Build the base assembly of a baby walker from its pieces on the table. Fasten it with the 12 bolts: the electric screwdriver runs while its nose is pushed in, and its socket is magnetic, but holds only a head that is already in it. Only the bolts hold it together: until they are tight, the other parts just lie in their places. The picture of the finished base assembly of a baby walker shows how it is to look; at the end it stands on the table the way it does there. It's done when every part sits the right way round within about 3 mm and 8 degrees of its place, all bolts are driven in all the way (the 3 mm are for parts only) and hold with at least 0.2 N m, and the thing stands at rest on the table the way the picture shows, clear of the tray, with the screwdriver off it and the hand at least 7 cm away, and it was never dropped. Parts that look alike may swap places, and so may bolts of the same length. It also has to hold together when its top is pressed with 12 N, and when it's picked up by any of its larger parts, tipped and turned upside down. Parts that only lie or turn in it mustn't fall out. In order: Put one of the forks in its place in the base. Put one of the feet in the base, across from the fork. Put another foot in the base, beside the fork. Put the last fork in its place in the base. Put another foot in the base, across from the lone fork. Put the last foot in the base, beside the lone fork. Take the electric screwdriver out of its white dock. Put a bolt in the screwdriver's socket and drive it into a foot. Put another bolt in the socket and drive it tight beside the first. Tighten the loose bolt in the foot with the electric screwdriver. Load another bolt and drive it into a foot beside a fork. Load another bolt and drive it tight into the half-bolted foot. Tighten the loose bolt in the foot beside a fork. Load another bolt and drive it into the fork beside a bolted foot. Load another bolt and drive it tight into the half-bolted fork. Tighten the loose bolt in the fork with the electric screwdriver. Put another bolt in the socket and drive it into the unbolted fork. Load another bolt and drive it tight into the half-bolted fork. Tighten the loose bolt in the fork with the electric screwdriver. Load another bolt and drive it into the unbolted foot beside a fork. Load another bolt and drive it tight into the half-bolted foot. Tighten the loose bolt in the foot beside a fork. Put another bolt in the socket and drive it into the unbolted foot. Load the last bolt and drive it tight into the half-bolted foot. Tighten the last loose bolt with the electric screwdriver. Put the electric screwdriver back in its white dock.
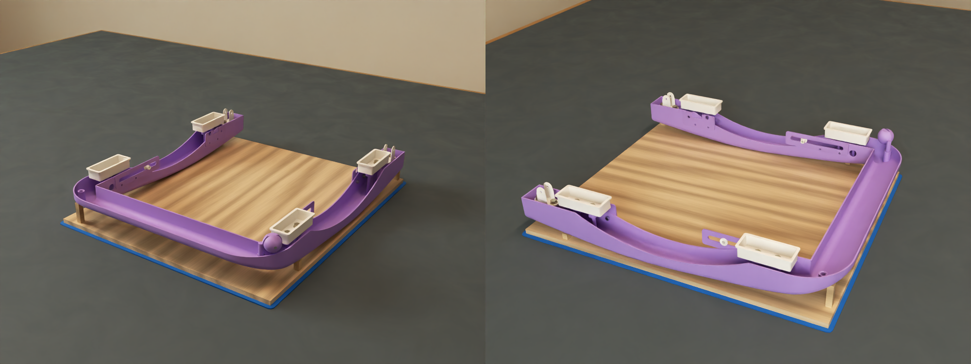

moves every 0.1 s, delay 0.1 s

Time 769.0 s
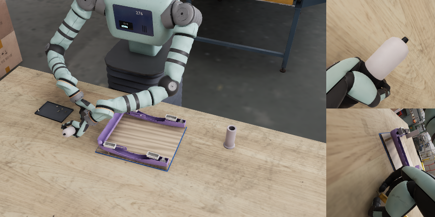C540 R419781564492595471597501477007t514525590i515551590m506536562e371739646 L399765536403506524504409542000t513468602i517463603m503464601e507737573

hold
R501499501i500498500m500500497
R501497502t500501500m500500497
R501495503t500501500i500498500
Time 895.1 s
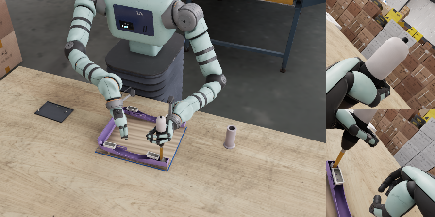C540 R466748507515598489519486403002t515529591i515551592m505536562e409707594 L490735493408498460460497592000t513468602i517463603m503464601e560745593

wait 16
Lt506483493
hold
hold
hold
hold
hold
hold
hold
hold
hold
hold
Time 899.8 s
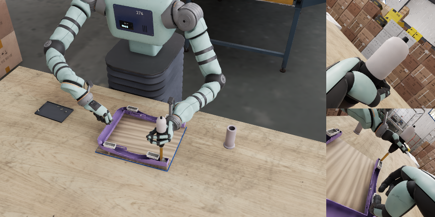C540 R443751530515599504584489447002t515529591i515551592m505536562e384712603 L490737494408498460460497592000t513468602i517463603m503464601e559745594

R483505517501481500500 L500501501
R483506518501481501500
R482506518501481501500
R482506517501481501500 L500501501
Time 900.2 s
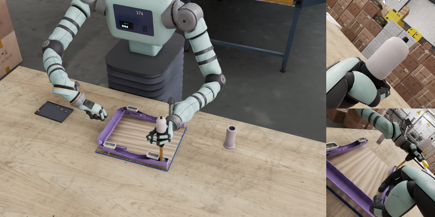C540 R435754538513599509596490472002t515529591i515551592m505536562e382713605 L490737494408498460460497592000t513468602i517463603m503464601e559745594

R482505517501481501500
R483505517501481501500
R483505517501481501500 Li498521486
R482505518501481501500
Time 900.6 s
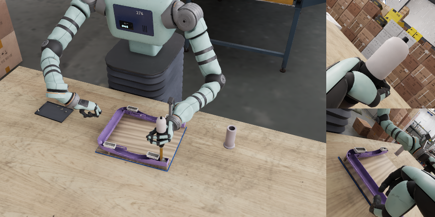C540 R428757545509599512600491501002t515529591i515551592m505536562e381713606 L490737494408498460460497592000t513468602i517463603m503464601e559745594

R482504518501482501500
R482504518502482501500 L500501501
R482505519502481501500
R482505519501481501500
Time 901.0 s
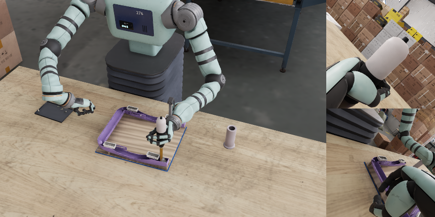C540 R420760553504599515596492528002t515529591i515551592m505536562e380712606 L490737494408498460460497592000t513468602i517463603m503464601e559745594

R482505519501481501500
R483505518501481501500 L500501501
R483505518501481501500
R483506518501481501500
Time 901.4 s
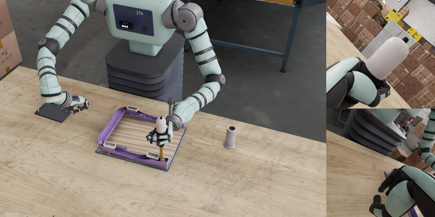C540 R412762561499599516584492554002t515529591i515551592m505536562e378712608 L490737494408498460460497592000t513468602i517463603m503464601e559745594

R483507518501481501500
R483508519501481501500
R483509519501481501500
R483509518501482501500 L501501501
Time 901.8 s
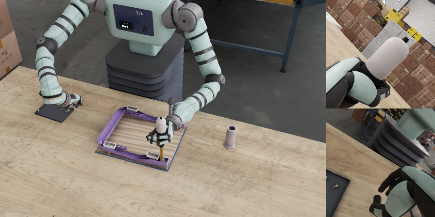C540 R404766569493599515565493576002t515529591i515551592m505536562e375712610 L490737494408498460460497592000t513468602i517463603m503464601e559745594

R483510518501482501500e493496504
R483510519501481501500e490491503 L500501500
R483509518501482501500e490492504 L499500500t507483493
R483510517501483500500e492495505 L500499501
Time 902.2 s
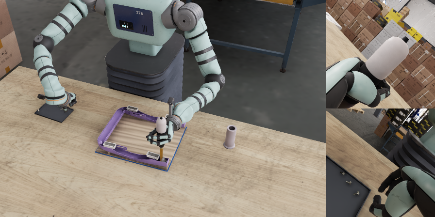C540 R396771577488598514541493591002t515529591i515551592m505536562e371711612 L490737494408498460460497592000t513469602i517463603m504464601e559746594

R484509515501485500500 L500497501500500500500
R487508512500489501500 L500497501
R491506509500493501500
R495503506500496500500 L500498501
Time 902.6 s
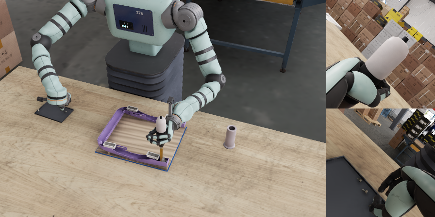C540 R389776583485598511521492597002t515529591i515551592m505536562e367710616 L490736494408499460460497592000t513469602i517463603m504464601e559745594

R497501503
hold
hold
hold
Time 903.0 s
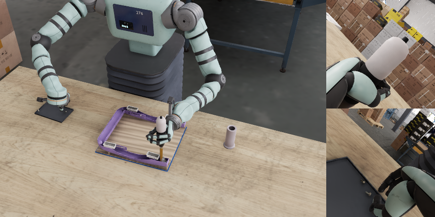C540 R388777583485598511520492598002t515529591i515551592m505536562e367711617 L490736494408499460460497592000t513469602i517463603m504464601e559745594

hold
hold
hold
hold
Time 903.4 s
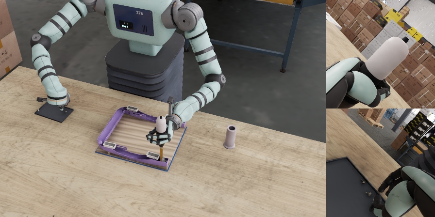C540 R388776583485598511520492598002t515529591i515551592m505536562e367711617 L490736494408498460460497592000t513469602i517463603m504464601e559745594

hold
hold
hold
hold
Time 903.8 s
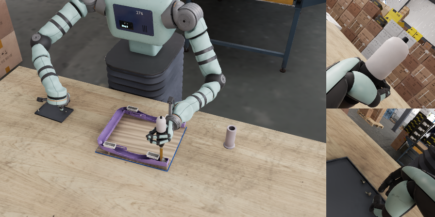C540 R388776583485598511520492598002t515529591i515551592m505536562e367711617 L490736494408498460460497592000t513469602i517463603m504464601e559745594

hold
hold
hold
hold
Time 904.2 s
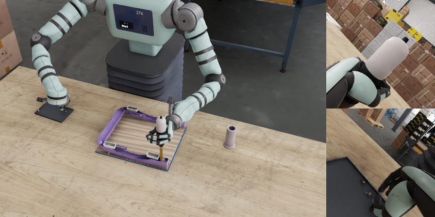C540 R388777583485598511520492598002t515529591i515551592m505536562e367711617 L490736494408498460460497592000t513469602i517463603m504464601e559745594

hold
Lt506483493
hold
hold
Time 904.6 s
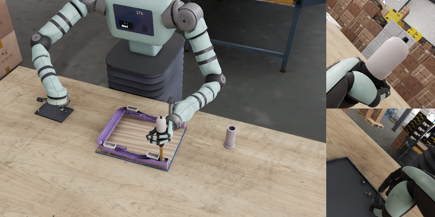C540 R388777583485598511520492598002t515529591i515551592m505536562e367711617 L490736494408498460460497592000t513469602i517463603m504464601e559745594

hold
hold
hold
hold
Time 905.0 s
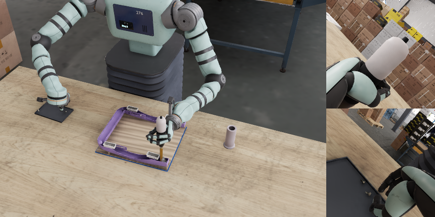C540 R388777583485598511520492598002t515529591i515551592m505536562e367711617 L490736494408498460460497592000t513469602i517463603m504464601e559745594

hold
hold
hold
hold
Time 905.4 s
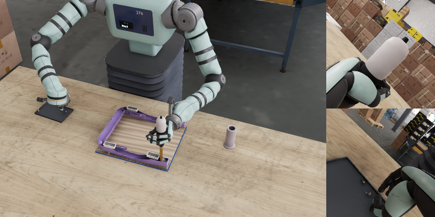C540 R388777583485598511520492598002t515529591i515551592m505536562e367711617 L490736494408498460460497592000t513469602i517463603m504464601e559745594

hold
hold
hold
hold
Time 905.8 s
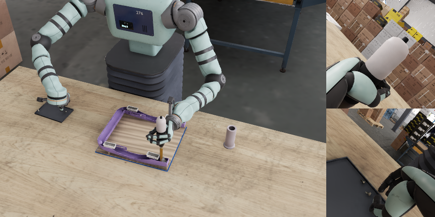C540 R388777583485598511520492598002t515529591i515551592m505536562e367711617 L490736494408498460460497592000t513469602i517463603m504464601e559745594

hold
hold
hold
hold
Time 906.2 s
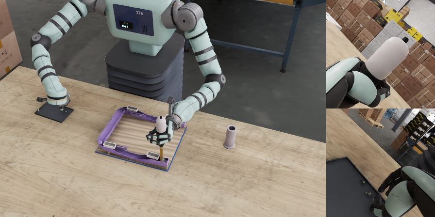C540 R388777583485598511520492598002t515529591i515551592m505536562e367711617 L490736494408499460460497592000t513469602i517463603m504464601e559745594

hold
hold
hold
R499500501 L500498501
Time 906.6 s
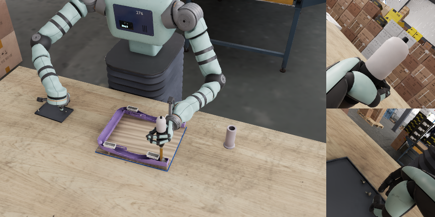C540 R388777583485598511520492598002t515529591i515551592m505536562e367711617 L490736494408498460460497592000t513469602i517463603m504464601e559745594

R497501502 L501497502
R494501503 L501494502
R492502504501499501500 L500491501
R492504504 L500487501
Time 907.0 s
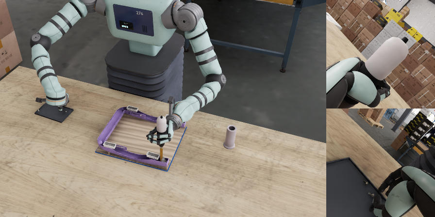C540 R386777583485598511520492598002t515529591i515551592m505536562e366711617 L490735494408498460460497592000t512469602i517464603m503464601e560745594

R495504503 L500486501
R497504502 L502488501
R499504501 L505491500
R500503501 L507495499
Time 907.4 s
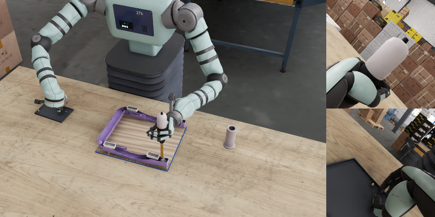C540 R384780584484598512519491598002t515529591i515551592m505536562e366713618 L490731493408498460460497592000t512469602i517464603m503464601e561744593

R501502501 L509497498
R501501501 L507500499
R500502502t499499500 L504503500
L502504501
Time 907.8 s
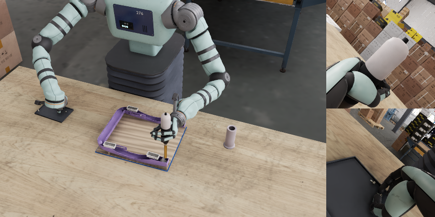C540 R384781584484598512519491598001t516530590i515551592m505536562e367714618 L494731492408498460460497592000t512469602i517464603m503464601e563742592

R500501502t498498501 L500504501
L499503501t507483493
L499502501
Rt498498502
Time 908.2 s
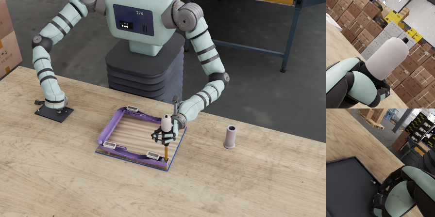C540 R384781584484598512519491598001t515529589i515550592m505536562e367714618 L494734492408498460460497592000t512469602i517464603m503464601e563743593

hold
Ri499500500
Rt497497502
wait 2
Rt497497503
Rt498496503
hold
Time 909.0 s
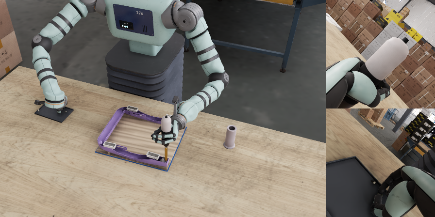C540 R384781584484598512519492598001t515529590i515550592m505536562e367714618 L494734492408498460460497592000t512469602i517464603m503464601e563743593

hold
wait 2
Rt497495503
hold
hold
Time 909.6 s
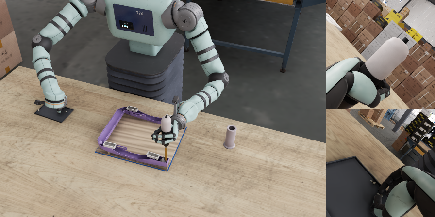C540 R384781584484598512519492598002t515529590i515550592m505536562e367714618 L494734492408498460460497592000t512469602i517464603m504464601e563743593

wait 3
Rt497495504
hold
Rt497494504
hold
hold
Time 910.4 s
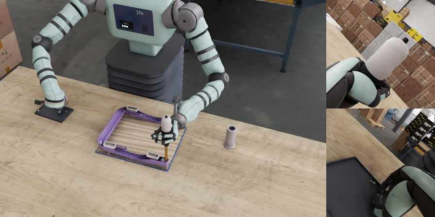C540 R384781584484598511519492598002t515529591i515550592m505536562e367714618 L494734492408498460460497592000t512469602i517464603m503464601e563743593

hold
hold
Rt498493503
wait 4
Rt497493503
L499499501
hold
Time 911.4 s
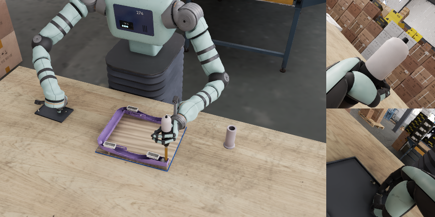C540 R384781584484598511519492598002t515529590i515550592m505536562e367714618 L494734492408498460460497592000t512469602i517464603m503464601e563743593

L499500501
hold
L499500501
L500500500
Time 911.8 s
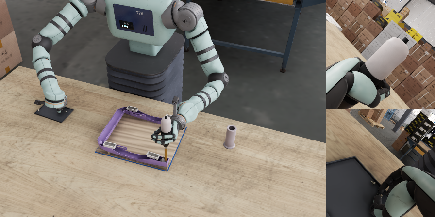C540 R384781584484598511519492598002t515529590i515550592m505536562e367714618 L494735492408498460460497592000t512469602i517464603m503464601e562743593

Rt499501501i500495500 L500500500t508483493
Rt500502500i501495500 L499501501500500500500
Rt500503500i501495500 L500503501
Rt500503500i501495499 L500503501
